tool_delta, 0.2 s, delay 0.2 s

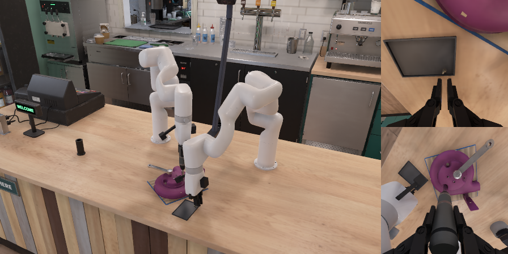R -31 737 1262, -1 100 -1, -31 0 95, 32. L 37 912 1126, 11 99 -8, 55 0 83, 10. Camera 962, 0 44 90, 100 0 0

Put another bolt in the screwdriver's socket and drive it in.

R500501508501500500468 L500500500500500500501
